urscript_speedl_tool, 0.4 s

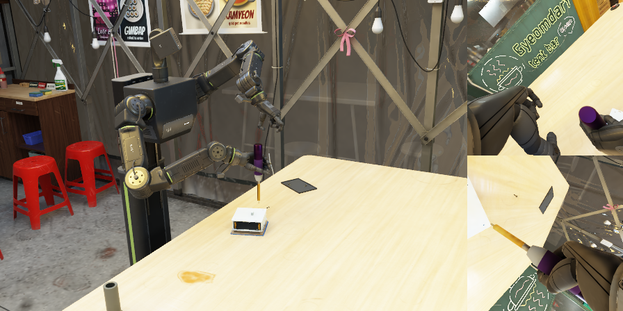R 92 627 1702, 80 36 -48, 46 15 88, 0, tips 13 38 101, 18 42 104, 5 38 101, -10 40 102, -23 39 90. L 112 493 1756, 0 100 0, -82 0 57, 31, tips 13 -10 91, 13 -69 91, 5 -37 63, -8 -34 56, -18 -33 50. Base. Camera 837, -1 31 95, 100 5 0

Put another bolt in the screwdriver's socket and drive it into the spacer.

speedl(in_tool([0.026, 0.002, 0.024, 0.00, -0.02, 0.02]), a=5) # right
rq_move(254) # right
set_thumb([0.000, 0.000, 0.000]) # right
set_index([0.000, 0.000, 0.000]) # right
set_middle([0.000, 0.000, 0.000]) # right
set_ring([0.000, 0.000, 0.000]) # right
set_little([0.000, 0.000, 0.000]) # right
speedl(in_tool([0.000, 0.000, 0.000, 0.00, 0.00, 0.00]), a=5) # left
rq_move(158) # left
set_thumb([0.000, 0.000, 0.000]) # left
set_index([0.000, 0.000, 0.000]) # left
set_middle([0.000, 0.000, 0.000]) # left
set_ring([0.000, 0.000, 0.000]) # left
set_little([0.000, 0.000, 0.000]) # left
set_base([0.000, 0.000, 0.000])
